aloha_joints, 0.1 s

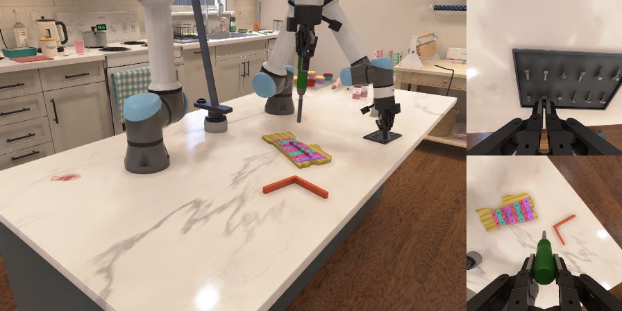R joints 15 -2 91 88 90 -30, 479 -165 356, -1 0 -100, 71 -71 0, 29. L joints -6 22 123 158 87 -12, 611 333 31, 24 -2 -97, 11 99 0, 3. Camera 979 -1115 516, -57 72 -39, 78 62 1
[-0.108, 0.376, 2.140, 2.752, 1.522, -0.209, 0.03, 0.267, -0.039, 1.587, 1.537, 1.564, -0.518, 0.34]

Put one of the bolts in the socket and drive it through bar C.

[-0.108, 0.347, 2.132, 2.716, 1.522, -0.209, 0.00, 0.267, -0.040, 1.586, 1.536, 1.564, -0.518, 0.00]
